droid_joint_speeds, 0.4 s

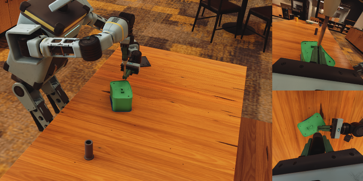R joints 122 5 -82 86 -83 99 -111, 455 49 1060, 1 1 -100, -23 97 1, 34. L joints 66 47 -66 100 143 -41 88, 455 61 907, 1 -99 -14, -100 -1 0, 2. Torso joints 433. Base. Camera 998 -1535 1923, -24 80 -55, 95 32 6

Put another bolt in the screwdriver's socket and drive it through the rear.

[0.00, 0.00, 0.00, 0.00, 0.00, 0.00, 0.00, 1.00, 0.04, 0.02, 0.00, 0.04, -0.01, 0.02, 0.06, 0.95, 0.000, 0.000, 0.000, 0.000]
